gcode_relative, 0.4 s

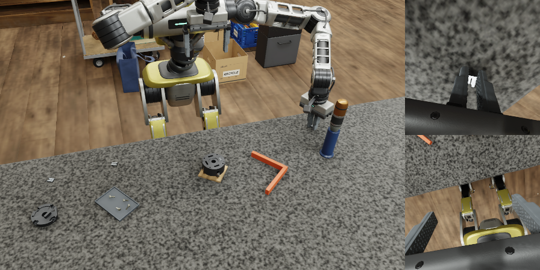R 278 29 350, 0 1 -100, 0 -100 -1, 110. L 332 434 21, -3 8 -100, -91 -41 -1, 13. Base. Camera 1242 -236 842, -74 20 -64, 25 97 1

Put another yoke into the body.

T2 G91 G1 X21.0 Y-8.1 Z78.2 A-15.2 B-6.3 C4.5 S0.0
